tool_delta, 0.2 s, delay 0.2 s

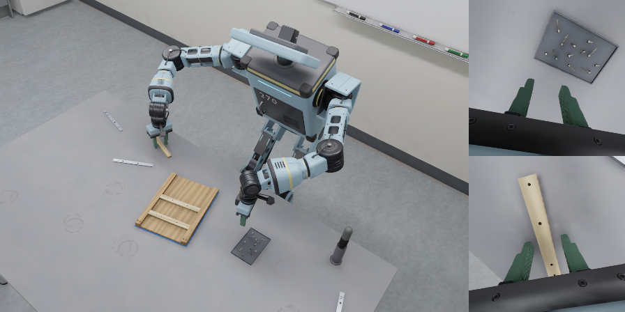R -256 1435 1522, 1 100 0, -84 1 -54, 44. L 136 1358 1037, 0 100 0, -39 0 -92, 40. Base. Camera 2212, 5 70 71, 100 -7 0

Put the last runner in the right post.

R499499502500500500500 L500500500 B500500500
